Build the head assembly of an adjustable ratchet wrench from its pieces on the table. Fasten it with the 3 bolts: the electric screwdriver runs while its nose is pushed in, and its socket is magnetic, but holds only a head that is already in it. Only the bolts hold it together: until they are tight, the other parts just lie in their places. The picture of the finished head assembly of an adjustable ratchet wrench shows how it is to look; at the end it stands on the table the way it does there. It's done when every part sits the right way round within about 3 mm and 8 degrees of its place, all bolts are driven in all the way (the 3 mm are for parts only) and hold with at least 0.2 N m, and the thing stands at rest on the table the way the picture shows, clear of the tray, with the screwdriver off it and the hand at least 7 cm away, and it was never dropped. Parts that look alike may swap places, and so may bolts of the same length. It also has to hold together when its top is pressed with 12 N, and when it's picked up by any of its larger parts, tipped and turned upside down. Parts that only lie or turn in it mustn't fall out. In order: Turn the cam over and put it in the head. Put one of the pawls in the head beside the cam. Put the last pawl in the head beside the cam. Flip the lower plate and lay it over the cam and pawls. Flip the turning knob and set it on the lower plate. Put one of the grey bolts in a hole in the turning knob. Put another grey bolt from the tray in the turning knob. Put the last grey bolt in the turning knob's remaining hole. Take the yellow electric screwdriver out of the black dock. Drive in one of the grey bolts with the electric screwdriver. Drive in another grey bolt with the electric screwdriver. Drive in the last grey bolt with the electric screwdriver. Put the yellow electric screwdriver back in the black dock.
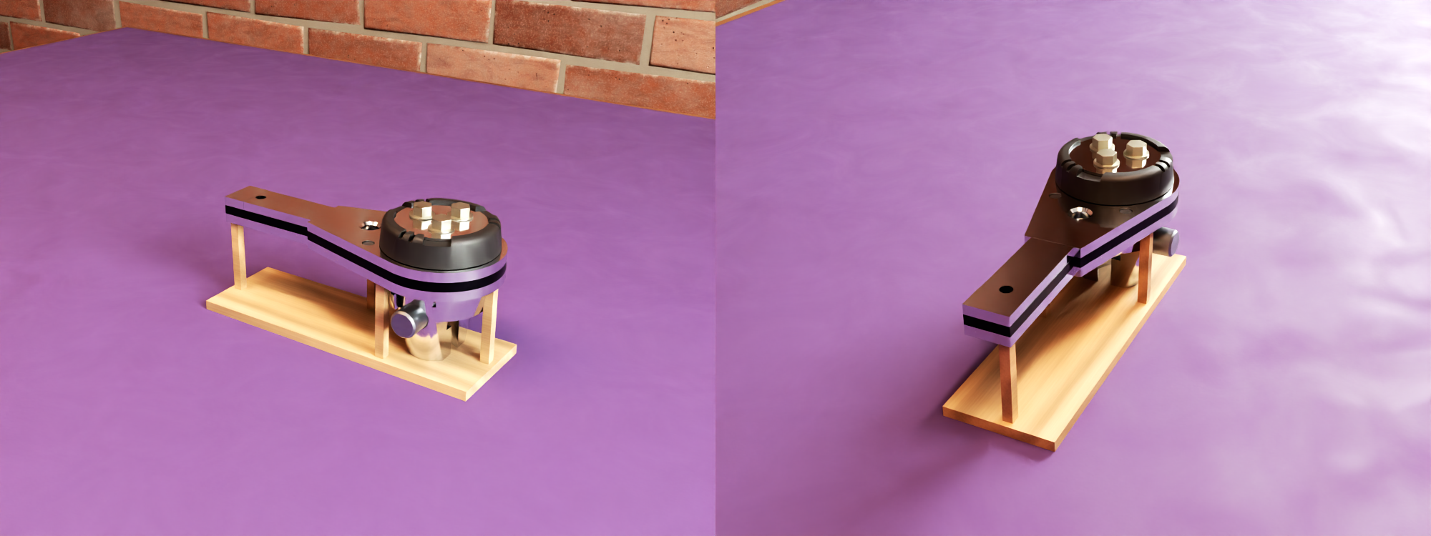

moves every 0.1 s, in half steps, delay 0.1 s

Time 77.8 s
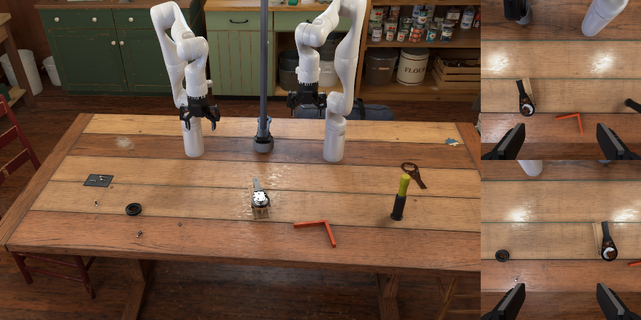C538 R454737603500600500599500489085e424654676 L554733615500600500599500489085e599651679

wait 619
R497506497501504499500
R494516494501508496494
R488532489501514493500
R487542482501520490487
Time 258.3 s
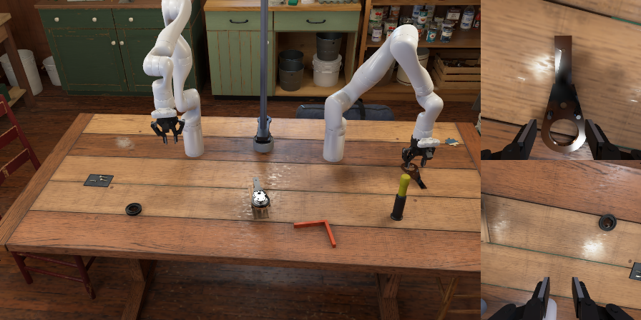C538 R422759620500600501400500493029e432651692 L679818642500600500401500488062e640671634

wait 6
L499502499
L496504496
L493510496500498500500
L496514496
L499518499
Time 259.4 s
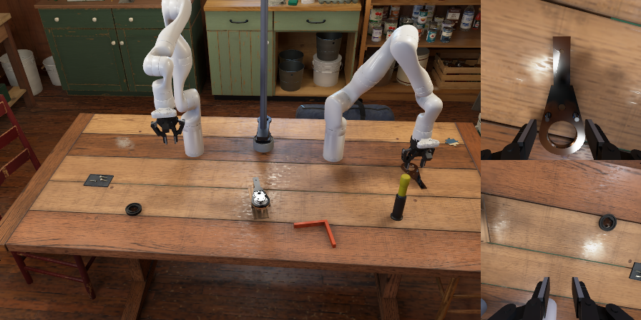C538 R422759620500600501400500493029e432651692 L678820642500600500401500487062e641672633

L500518500
L499516501
L500510500
L500506500
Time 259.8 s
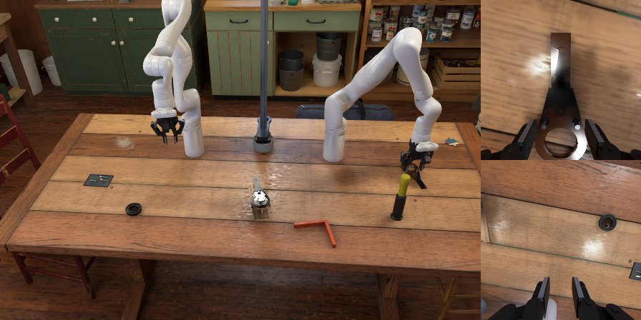C538 R422759620500600501400500493029e432651692 L678823641500600500401500487062e644674633

hold
hold
L500500500500500500473
hold
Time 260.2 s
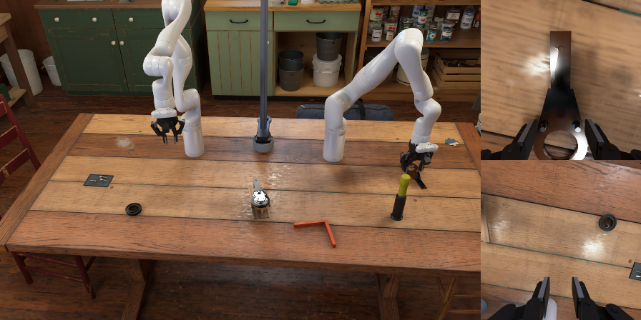C538 R422759620500600501400500493029e432651692 L678824641500600500401500487062e644674633

hold
hold
hold
hold
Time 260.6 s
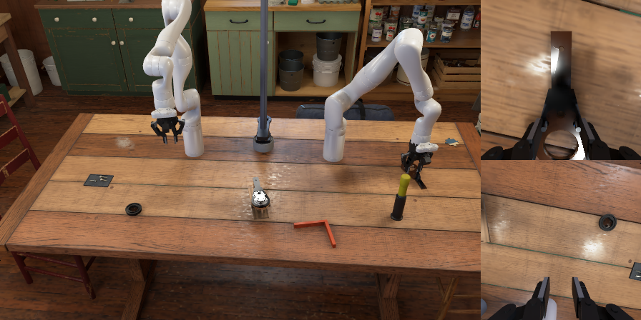C538 R422759620500600501400500493029e432651692 L678824641500600500401500486047e644674633

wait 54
R506500497501504499500 L500496500
R517500494501510496504 L500492500
R534498488504520490500 L499476496499500501500
R552494483508530486500 L491460489499502504500e465482499
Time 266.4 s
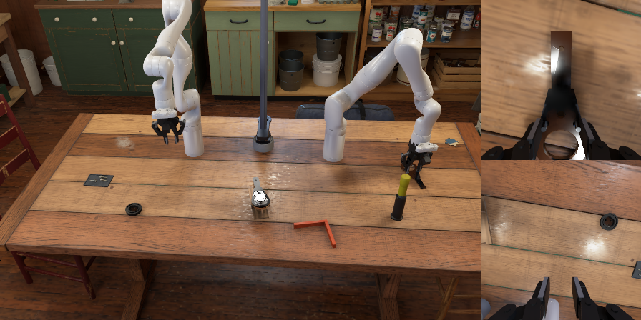C538 R425759619502600501400502498034e433652690 L678823641499600500401499487047e642673633

R572494477512540481500 L478440479496504510500
R589494472515548476500 L463426467495506517500
R593494467518552476500e537510439 L448412453491508524500e454464536
R587494467519550477500 L435406440489508531500e471464559
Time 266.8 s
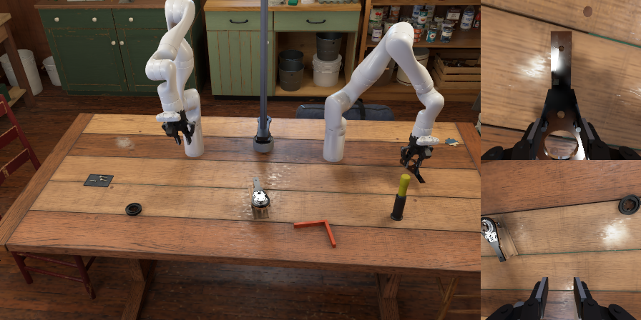C538 R444757613520598508408516535033e439653679 L670807634488599495401487491047e632666637

R589496469521548478500 L431404436488510533500e483470561
R591498466525550477500 L432408438488510533500
R597498463529550475500 L431412442485510533500
R597496463534550477500 L430416443485508533500
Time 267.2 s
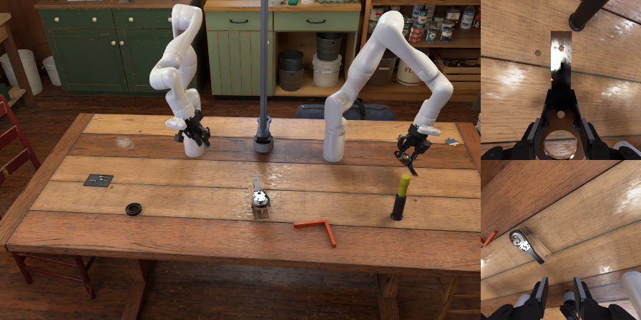C538 R461756606536592514426519565033e447657666 L658789623468594490405468499047e627661647

R598494464535550478504e538530434 L430422446485508533500
R596494464536548480500 L430426449484508531500
R594492466538544481500e543534441 L428432453484508531500
R591494469538542481500 L427438457484508531500
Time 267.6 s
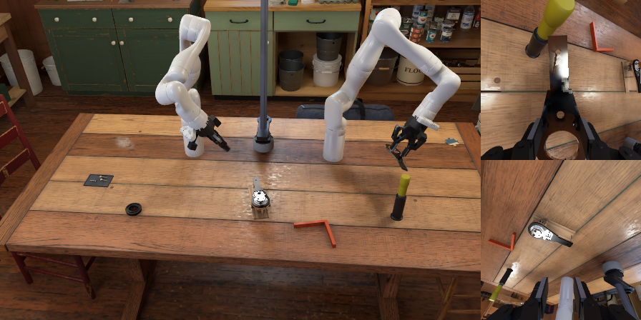C538 R481754598555581520457507590037e455663653 L643773612448584483415449509047e626660649

R590494470539538482500e540538447 L427444460484508529500
R584494470541536484500 L430450466485506527500
R583492472541534484500e533540451 L432456467485504527500
R579492470542532485500e536542454 L429462470484504529500
